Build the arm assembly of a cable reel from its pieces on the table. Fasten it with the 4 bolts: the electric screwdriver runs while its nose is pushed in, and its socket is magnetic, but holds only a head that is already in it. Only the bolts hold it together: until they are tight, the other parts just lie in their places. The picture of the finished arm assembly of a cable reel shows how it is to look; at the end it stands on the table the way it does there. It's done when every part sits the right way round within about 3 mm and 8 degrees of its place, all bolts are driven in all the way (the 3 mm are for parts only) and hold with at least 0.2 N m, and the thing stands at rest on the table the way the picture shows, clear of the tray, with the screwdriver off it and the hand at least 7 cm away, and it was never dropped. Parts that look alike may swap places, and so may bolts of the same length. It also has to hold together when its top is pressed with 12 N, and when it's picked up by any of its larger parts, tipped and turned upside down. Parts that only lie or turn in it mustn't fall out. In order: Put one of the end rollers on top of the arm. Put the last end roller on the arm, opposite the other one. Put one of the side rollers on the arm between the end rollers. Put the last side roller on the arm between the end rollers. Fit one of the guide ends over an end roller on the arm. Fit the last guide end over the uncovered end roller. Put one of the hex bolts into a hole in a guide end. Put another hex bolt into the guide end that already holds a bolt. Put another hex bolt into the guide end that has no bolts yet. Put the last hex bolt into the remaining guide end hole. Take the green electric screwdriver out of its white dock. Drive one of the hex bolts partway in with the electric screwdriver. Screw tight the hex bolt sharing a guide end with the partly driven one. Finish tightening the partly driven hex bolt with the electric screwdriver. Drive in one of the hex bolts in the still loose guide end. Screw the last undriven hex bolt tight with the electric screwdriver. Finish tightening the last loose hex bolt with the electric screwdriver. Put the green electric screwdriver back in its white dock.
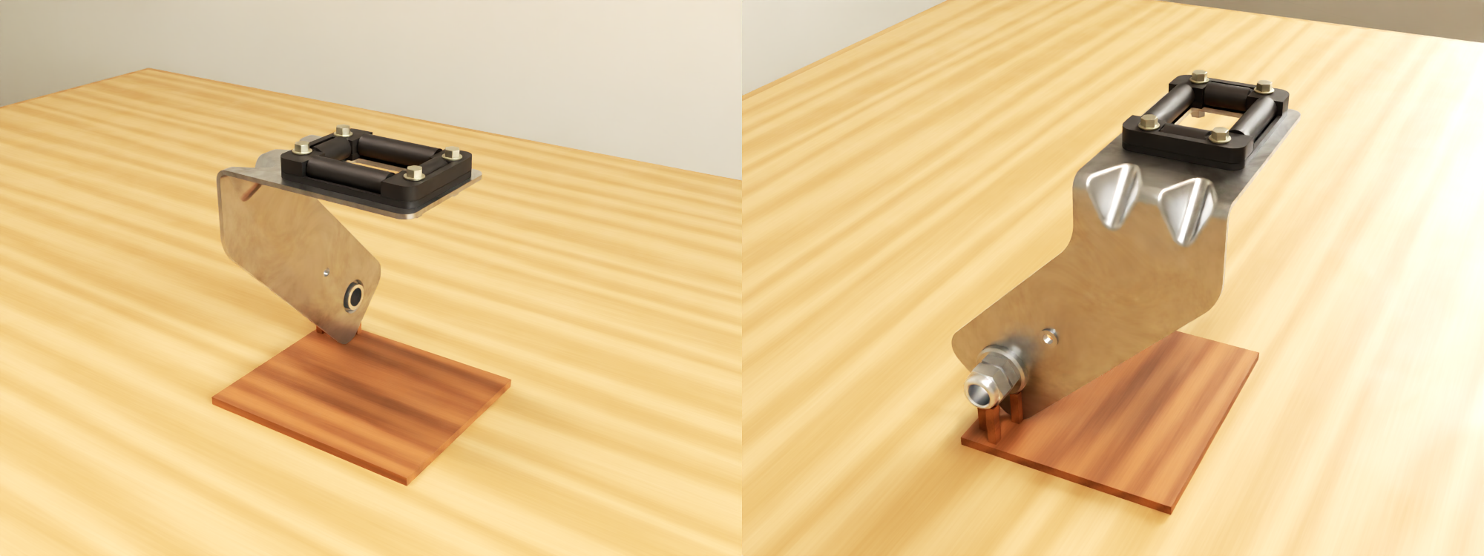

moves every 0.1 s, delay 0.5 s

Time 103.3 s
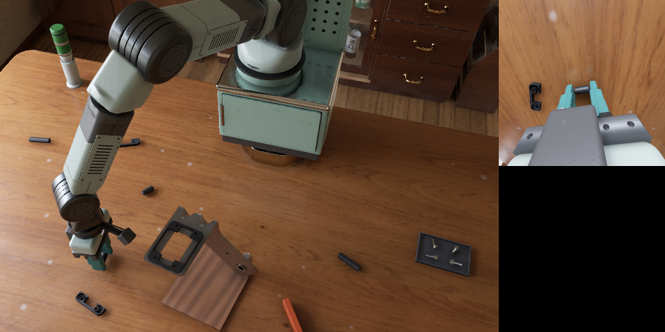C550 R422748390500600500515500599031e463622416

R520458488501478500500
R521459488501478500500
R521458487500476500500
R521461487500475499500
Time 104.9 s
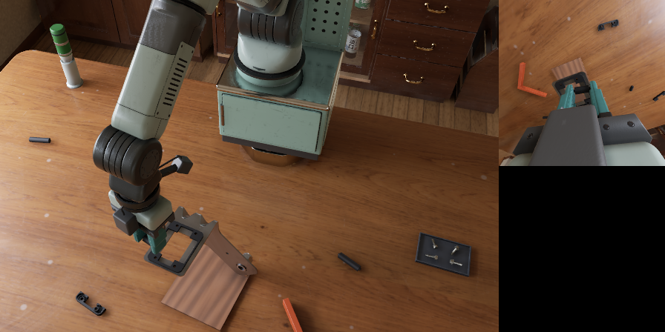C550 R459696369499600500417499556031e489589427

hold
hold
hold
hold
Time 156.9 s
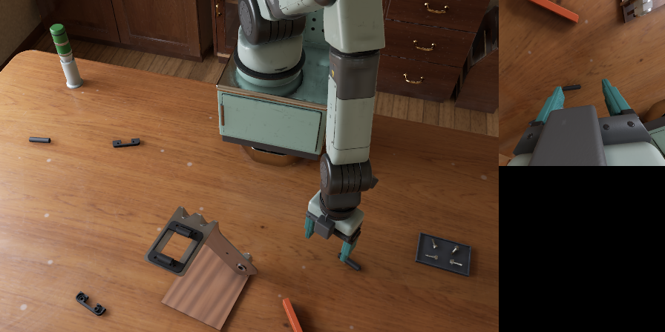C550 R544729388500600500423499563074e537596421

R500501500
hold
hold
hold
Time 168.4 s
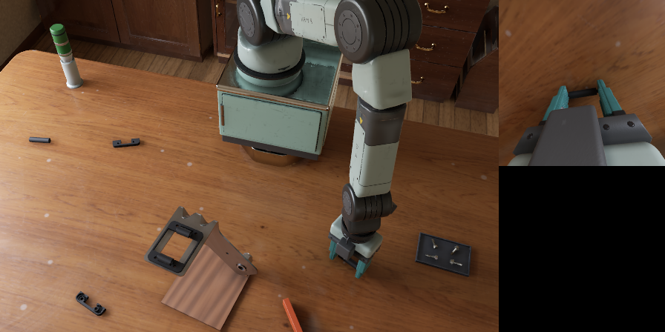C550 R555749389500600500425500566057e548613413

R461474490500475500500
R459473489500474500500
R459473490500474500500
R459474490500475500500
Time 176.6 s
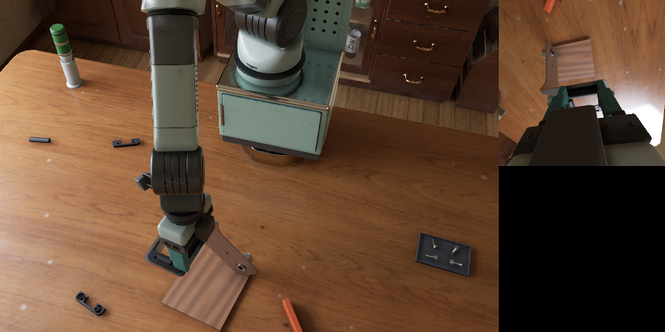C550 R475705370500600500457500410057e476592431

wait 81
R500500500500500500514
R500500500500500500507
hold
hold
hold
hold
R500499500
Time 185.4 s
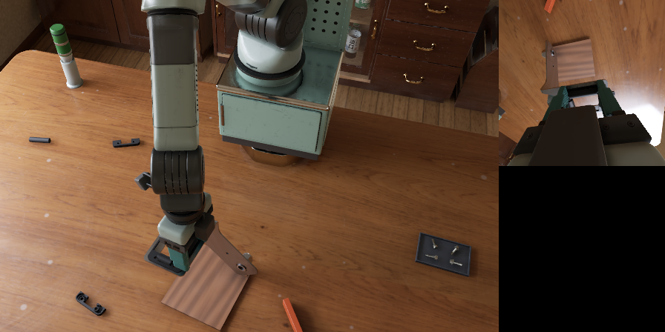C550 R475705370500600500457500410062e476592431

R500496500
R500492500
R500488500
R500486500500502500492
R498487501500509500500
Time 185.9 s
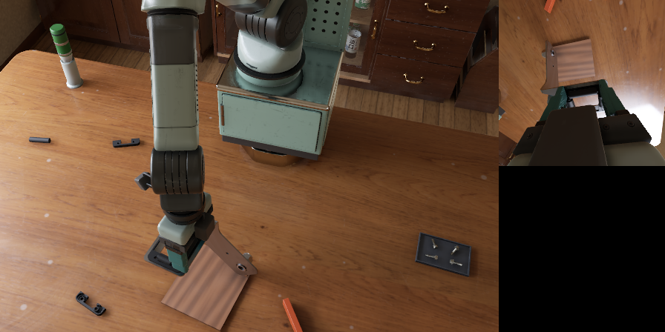C550 R475705370500600500457500410064e476592431

R496490502500517500500
R495494503500523500492
R495497503500527500500
R494498503500528500492
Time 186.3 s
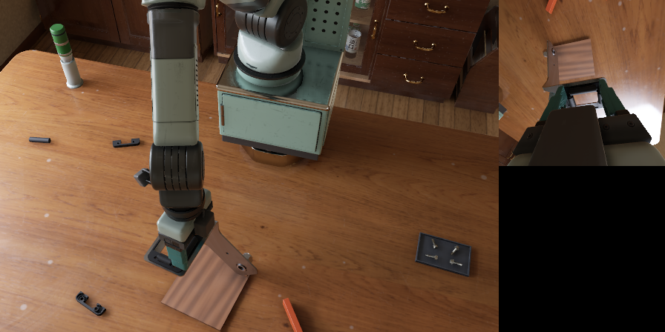C550 R475702370500600500457500410064e477590432

R494497503500527500500
R495497504500528500492
R495498504500527500500
R495498503500527500492
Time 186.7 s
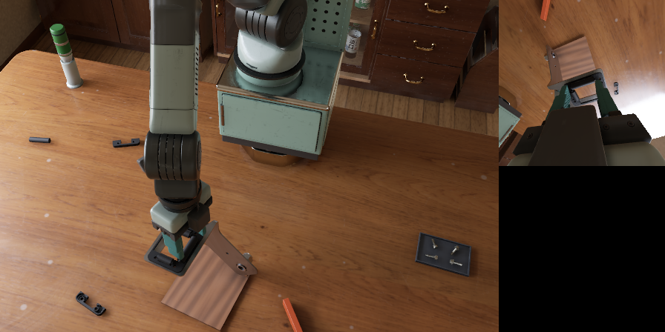C550 R474697371500600500438500422049e479588434

R494498503500528500500
R495499503500527500492
R496501502500526500500
R497503501501527500493
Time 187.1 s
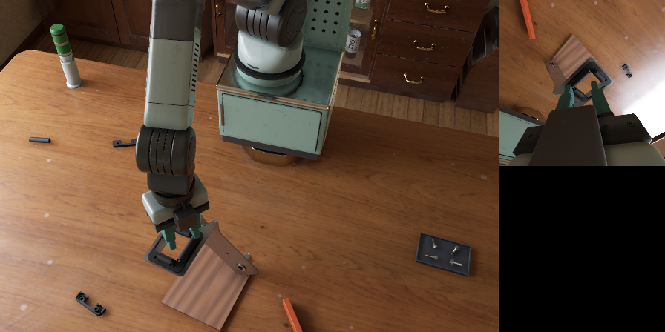C550 R471696372500600500411500454033e482586435

R499504501501526500500
R499504501500522500496
R499504500500517500500
R500504500500513500497
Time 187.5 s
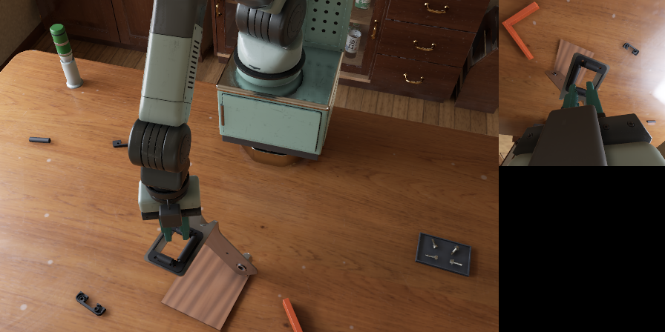C550 R469696374500600500400500498017e485585434

R500502500500508500500
R500501500500504500500
R500500500
hold
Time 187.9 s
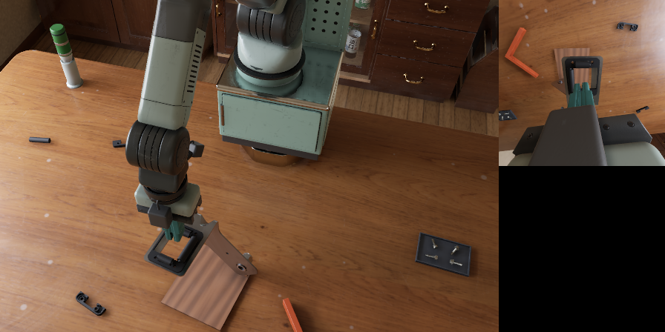C550 R468697374500600500405500531002e487585433

hold
hold
hold
hold
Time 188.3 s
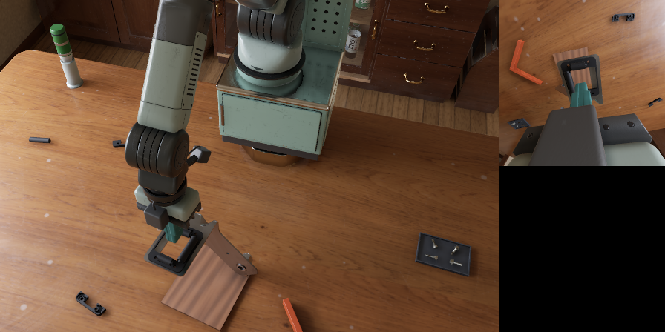C550 R468698374500600500410500544000e488586432

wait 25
R500502500
R500504500
R500505500
R500506500
R500506500
R500506500
R500506500
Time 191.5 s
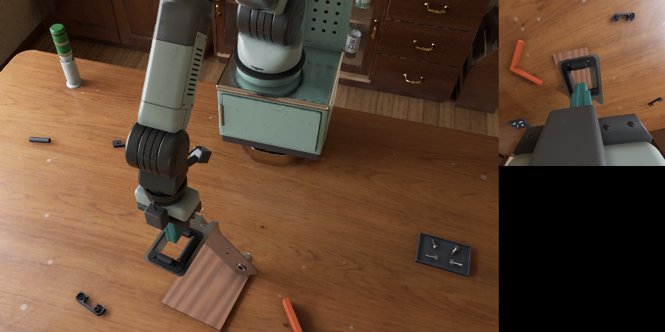C550 R468698374500600500410500543000e488586432

R500505500
R500505500
R500504500
R500504500
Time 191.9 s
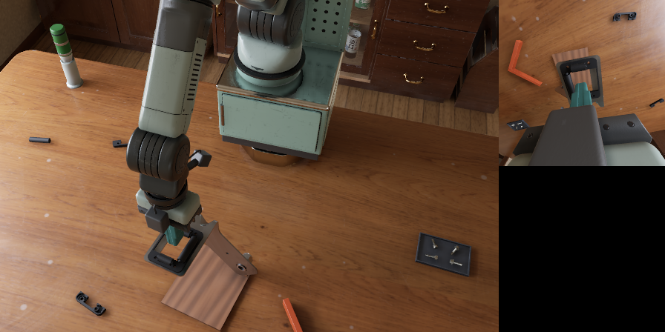C550 R468701374500600500410500543000e487587430

R500503500
R500503500
hold
R500501501
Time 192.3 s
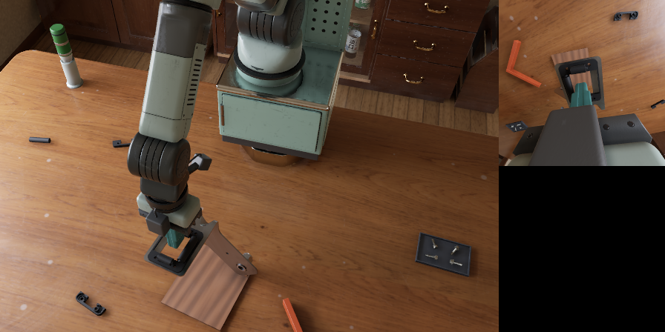C550 R468703374500600500410500543000e487588429

R501500502
R501500502
R501500502
R501500502
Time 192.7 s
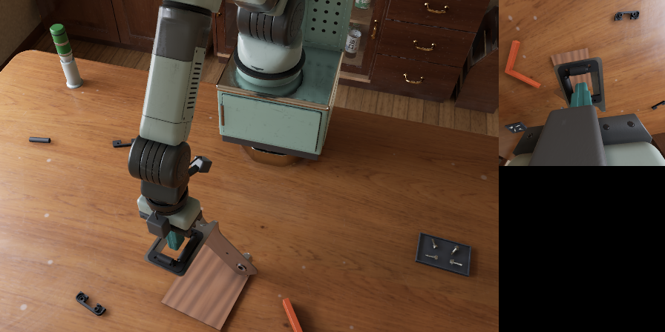C550 R468705374500600500410500543000e487589429

R501500501
R501500501
R501500501
R501500501
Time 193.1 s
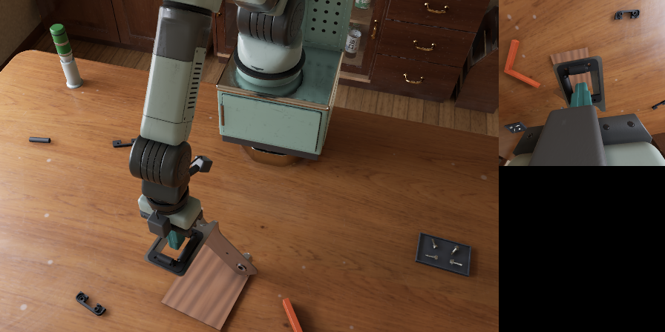C550 R468705375500600500410500543000e487588429

R501500501
R501500501
R501500502
hold
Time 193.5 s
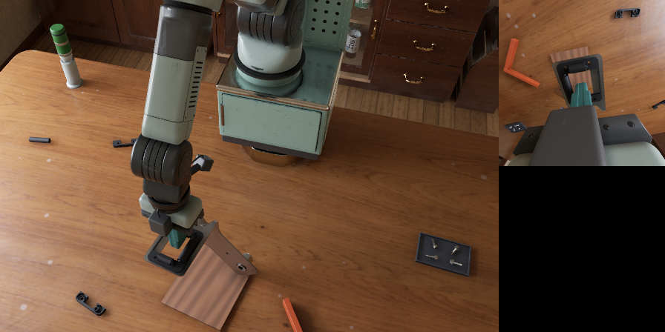C550 R469705375500600500410500543000e487588430

hold
R500500501
hold
hold
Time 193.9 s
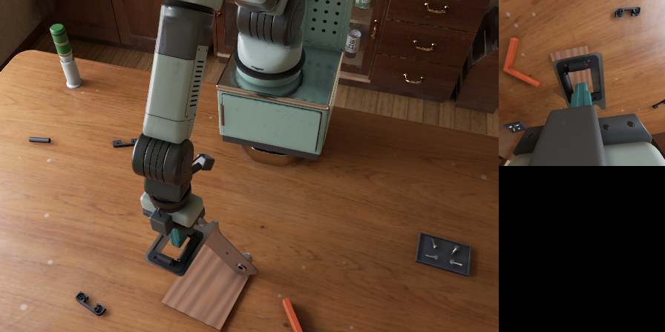C550 R469705376500600500410500543000e487588430

hold
hold
hold
hold
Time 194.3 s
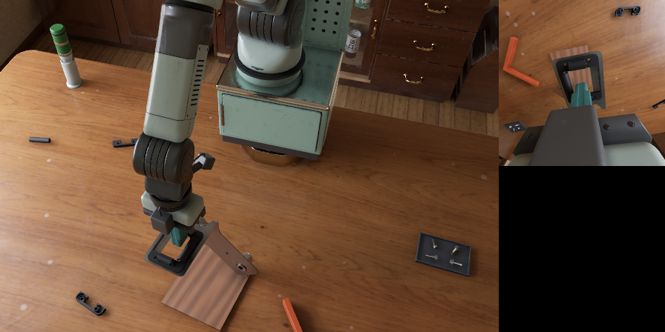C550 R469705376500600500410500543000e487588430

hold
hold
hold
hold
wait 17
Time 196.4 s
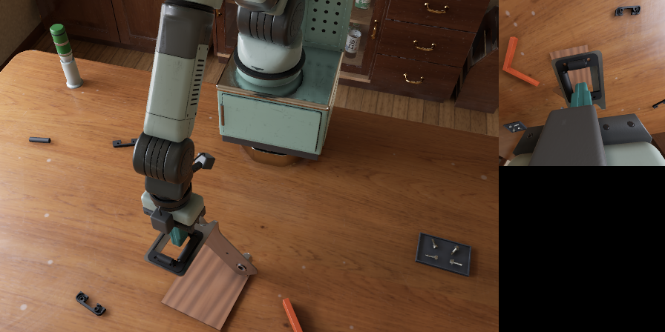C550 R469705376500600500410500543000e487588430

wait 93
R500499499
R499497498
R498495498
R499492499
R497490503500500500540
R490488510500499500540
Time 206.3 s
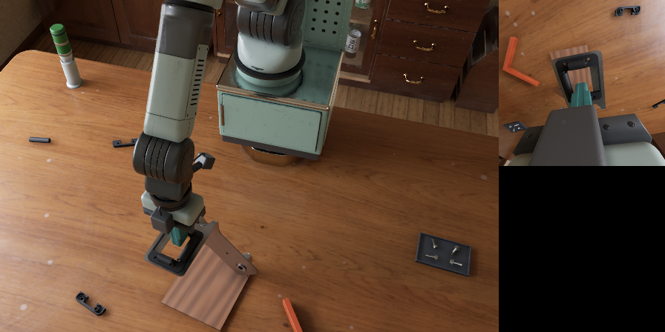C550 R469705376500600500410500543000e487588430

R481487518500498500540
R472487526500497500540
R465489532500497500540
R463492534500497500540
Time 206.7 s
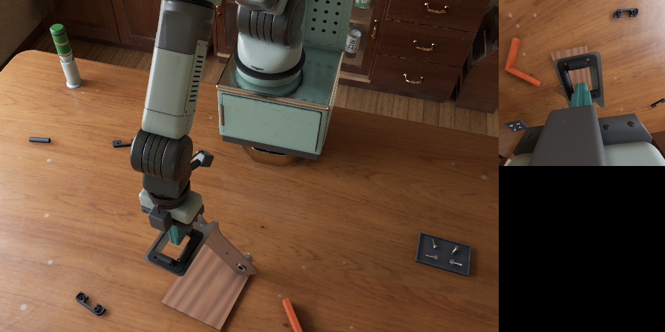C550 R468701376500600500410500543000e488586432

R463495534
R463501535500498501500
R464506534500497501500
R465509535501497500500
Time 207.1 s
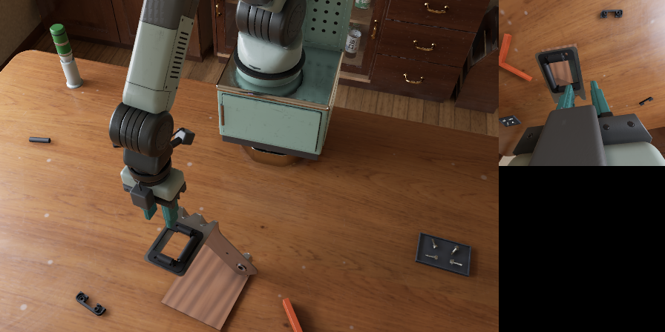C550 R459697385500600500408500540040e485583438

R464512536501497500500
R465513535500497500500
R465514535500496500500
R466515533500496500500
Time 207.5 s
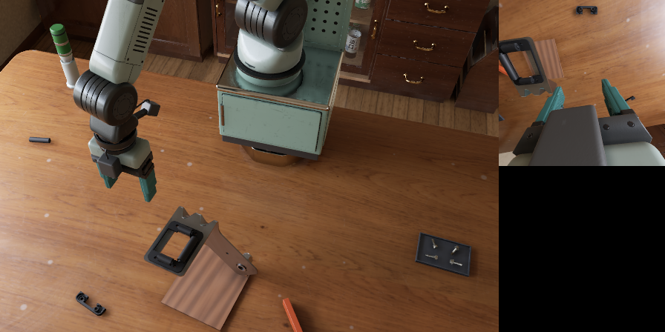C550 R443696400500600499407500537073e479580446

R465516532500496500500
R465517532500496501500
R466517532500496501500
R468518533500497500500
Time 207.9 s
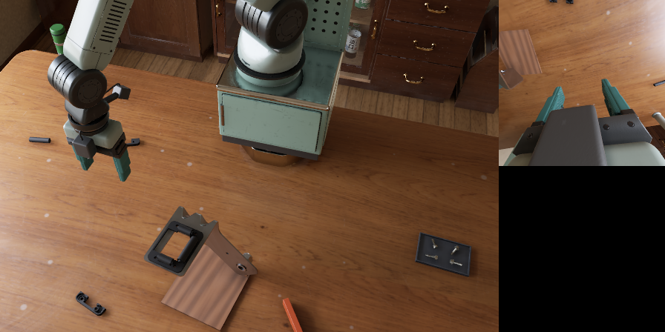C550 R426702417500600500405500531073e468583453

R469519533500497500500
R468519532500497501500
R467519532500497501500
R466519533501497500500
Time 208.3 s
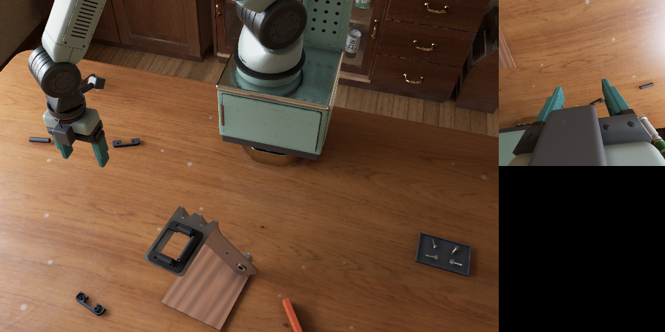C550 R411709431500600500403500525073e456588459

R467518532501497500500
R467519533500497500500
R467519533500497501500
R466519532500497501500
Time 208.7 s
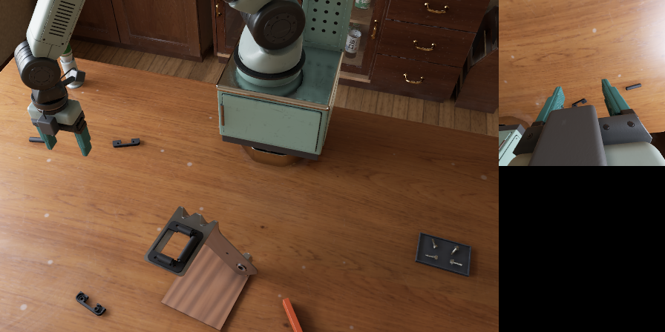C550 R397717445500600500402500521073e446596467

R466519532500497500500
R467519532500497500500
R469519530500497501500
R474518525500497501500
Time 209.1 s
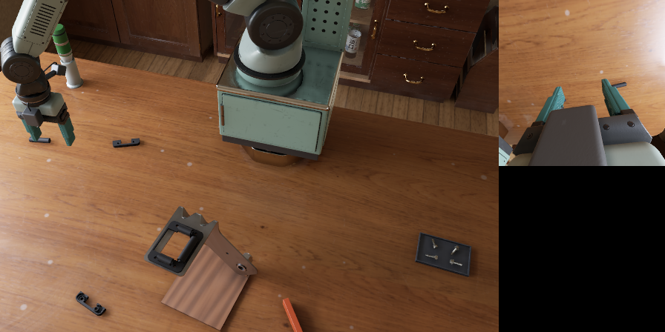C550 R385724457500600500401500517073e438604473

R482516518
R490514510500499500500
R495510504500499500500
R498505501
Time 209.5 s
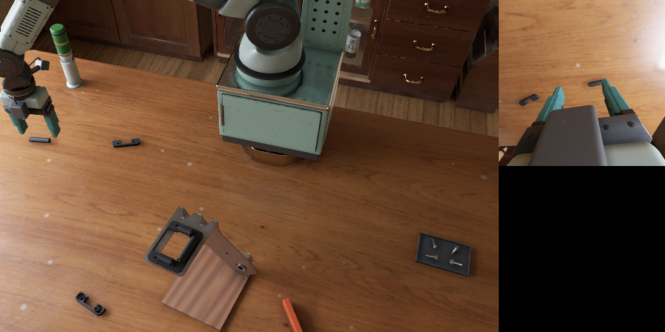C550 R371732471500600500401500512073e430616482

hold
hold
hold
hold
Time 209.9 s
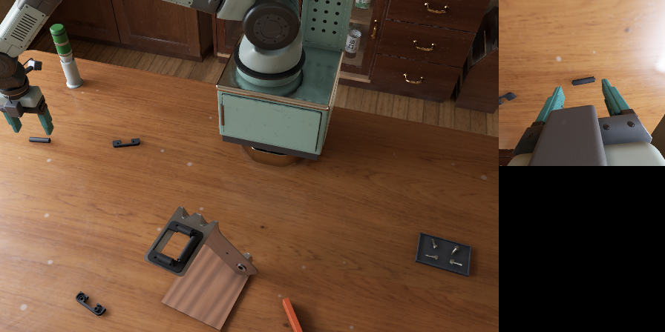C550 R364739478501600500400501509073e425627487

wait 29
R500503500
R500511500500499500500
R500517499
R500517499500499500500
R500514499
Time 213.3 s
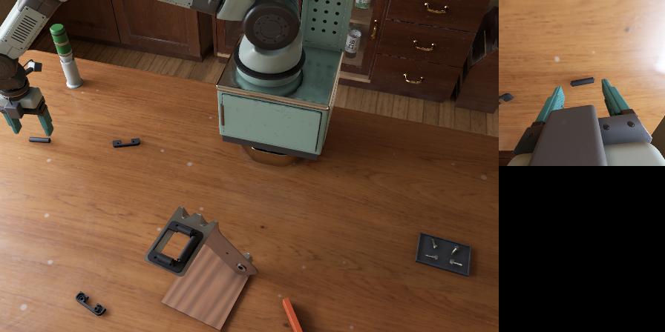C550 R364740478500600500400500509073e425628487

R500512500
R500509500
R499506500
R500504500
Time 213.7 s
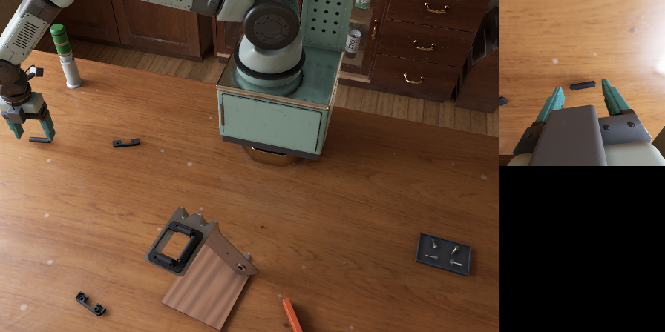C550 R364746478500600500400500508073e423632486

hold
R500501500
R500500500500500500492
R500500500
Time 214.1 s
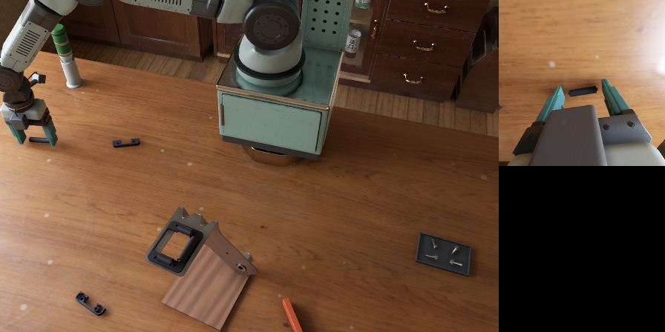C550 R364749478500600500400500508073e423635486

R500500500
hold
R500500500500500500492
hold
R500500500500500500492
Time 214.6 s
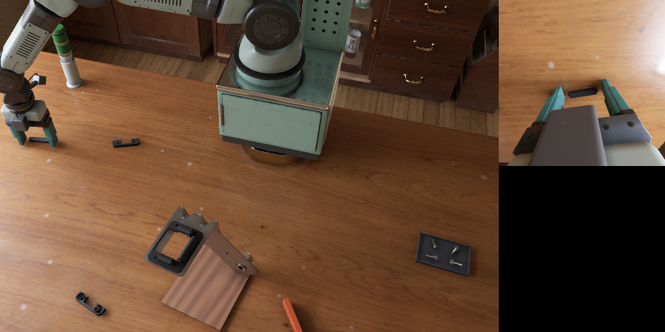C550 R364750478500600500400500508073e422636486

hold
hold
hold
hold
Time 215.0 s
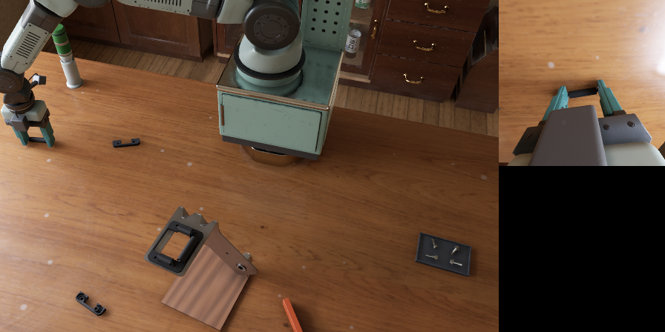C550 R364750478500600500400500508058e422636486

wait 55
R500498500
R500495500
R500491500
R500487500
R505483494500503500500
R515481484500508500500
R524481475500513500500
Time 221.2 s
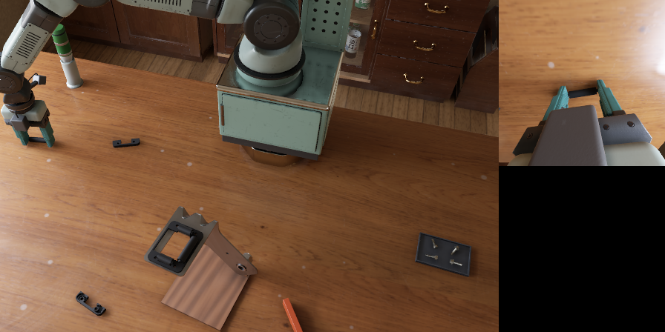C550 R364750478500600500400500508057e423636486

R529483469500517500500
R532485466500519500500
R534486465500518500500
R535484465500518499500
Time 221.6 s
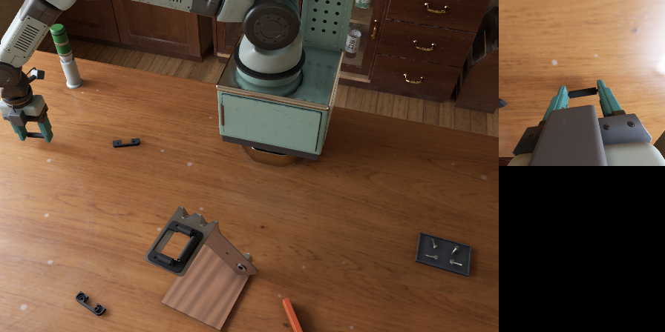C550 R365744476500600500401500511057e425628484

R534483466500518499500
R534482465500519500500
R533483466500519500500
R533483467500518499500
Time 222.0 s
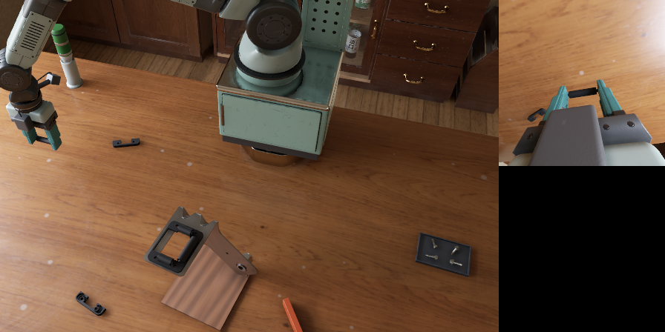C550 R376737464499600500405499533057e429618476

R533483467500518499500
R532483467500518500500
R533483465500518500500
R533484465500518500500
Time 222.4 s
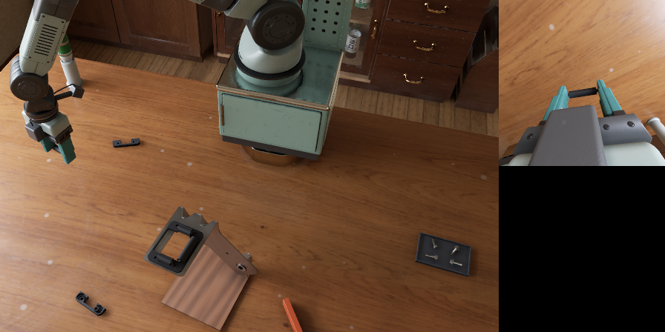C550 R391730449499600500418499557057e438606463

R533485464500519500500
R532486465500519500500
R534484465500518500500
R533482466500518500500
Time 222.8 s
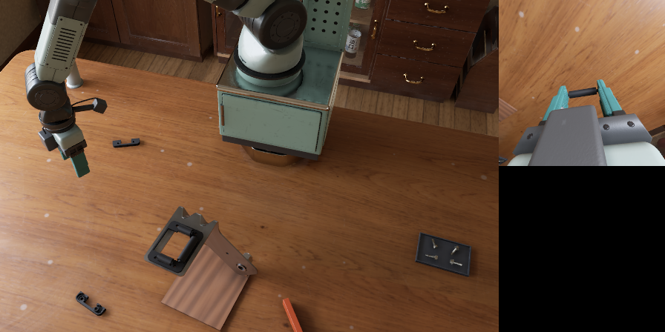C550 R405723435499600500437500578057e450598452

R533482465500518500500
R534483464500518499500
R534484465500519500500
R533485467500519500500
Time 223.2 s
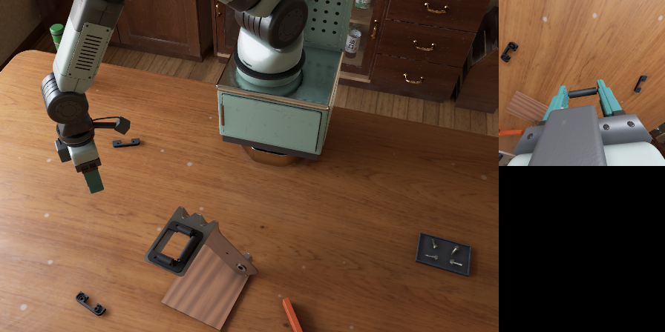C550 R419716419499600500461499592057e464592441

R533485467499518500500
R532485467499518500500
R533485466500519500500
R531487469500518500500
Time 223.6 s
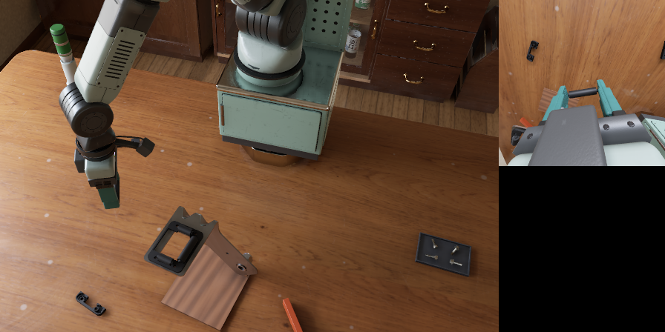C550 R434708404499600500487499599057e479588434

R526492474500516500500
R520498479500513500500
R512505488500509500500
R505507495500505500500
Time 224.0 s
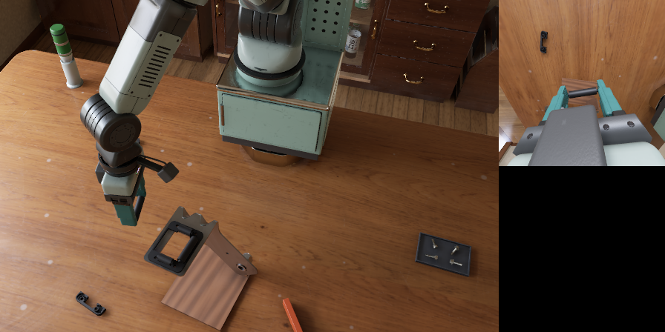C550 R450701388499600500519500598057e495586428

R501504498
R500501499500501500500
hold
hold
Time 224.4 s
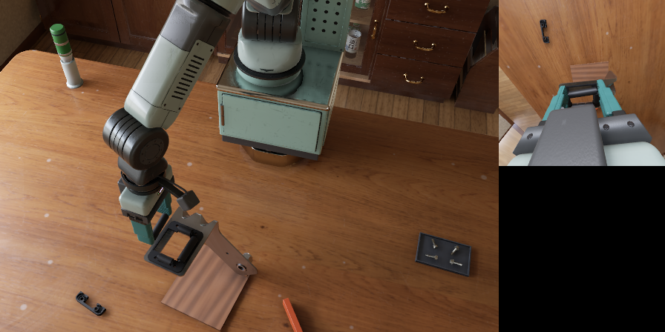C550 R460698378499600501539500592057e502588425

hold
hold
hold
hold
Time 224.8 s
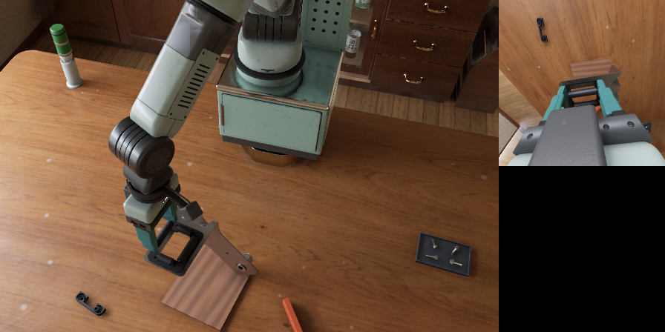C550 R461700377499600501543500590057e502589424

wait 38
R500501500499500500500
R500503500499500499500
R499505500499500499500
R499506500
R500505500
R500504500
R500503500
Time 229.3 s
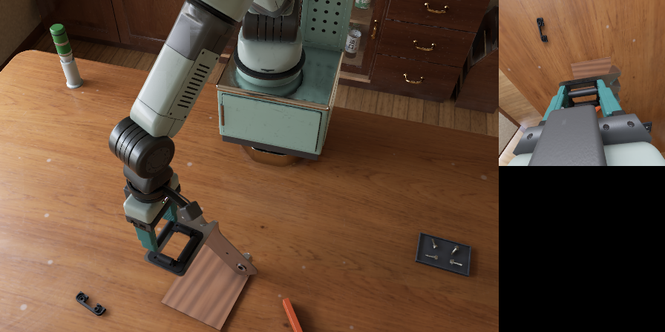C550 R461700377499600500543500590057e502589424

R499503500
hold
R500501500
R500501500
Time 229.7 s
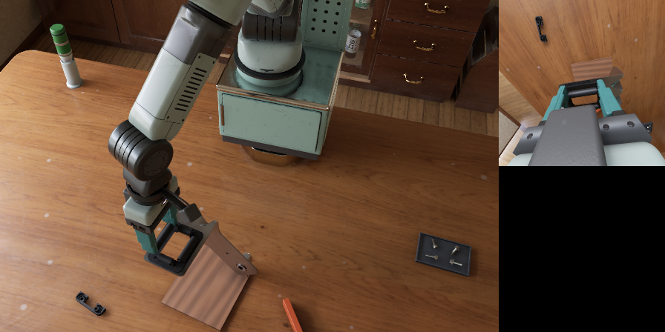C550 R460703377500600499543501590057e501590423

R500502500
R500502500
hold
R500501500
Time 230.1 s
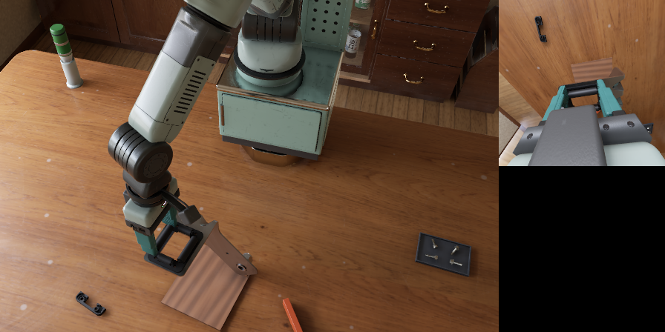C550 R460704377500600499543501590057e501590423

R500502500
hold
R500501500
hold
